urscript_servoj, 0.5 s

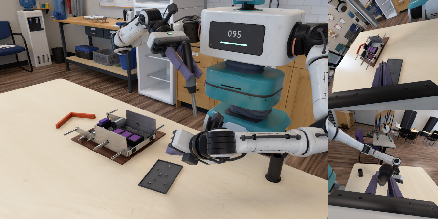R joints 72 52 -54 131 97 -55 -5, 378 0 344, 18 83 -53, 98 -18 6, 30. L joints 48 25 -52 78 104 -77 66, 454 -19 109, -25 -80 -55, -62 57 -54, 2. Torso joints 350. Base. Camera 990 442 577, -67 -61 -42, -67 74 -1
servoj([1.2584, 0.9118, -0.9504, 2.2836, 1.6880, -0.9599, -0.0937]) # right
rq_move(196) # right
servoj([0.8420, 0.4366, -0.9047, 1.3590, 1.8091, -1.3416, 1.1602]) # left
rq_move(252) # left
set_torso([0.350])
set_base([0.000, 0.000, 0.0000])

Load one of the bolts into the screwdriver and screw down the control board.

servoj([0.9188, 1.3057, -0.8401, 2.3397, 1.8663, -0.5527, -0.3749]) # right
rq_move(255) # right
servoj([0.8141, 0.3566, -0.8005, 1.0192, 2.1166, -1.5497, 1.2588]) # left
rq_move(255) # left
set_base([0.000, 0.000, 0.0004])
